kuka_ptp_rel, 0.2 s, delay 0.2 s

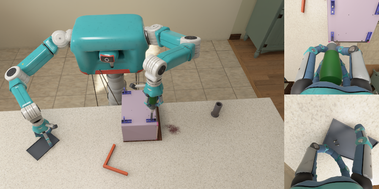R joints 51 58 -44 91 73 -93 95, 498 -357 32, 0 0 -100, 52 -86 0, 0, tips 0 -3 110, 76 0 122, 0 4 110, -76 0 122. L joints 105 53 -71 75 -74 104 -88, 527 219 321, 1 0 -100, -71 -71 0, 28, tips 0 23 122, 21 0 123, 0 -18 122, -21 0 122. Torso joints 367. Base. Camera 1139 148 1088, -65 2 -76, 5 100 -1

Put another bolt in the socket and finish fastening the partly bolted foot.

L: PTP_REL {A1 -0.26, A2 0.08, A3 -0.02, A4 0.37, A5 -0.08, A6 -0.26, A7 0.17}
L: GRIP(13.0)
L: SET_index({index_x -1.0, index_y 0.0, index_z -1.0})
L: SET_middle({middle_x 0.0, middle_y -1.0, middle_z 0.0})
L: SET_ring({ring_x 0.0, ring_y 0.0, ring_z -1.0})
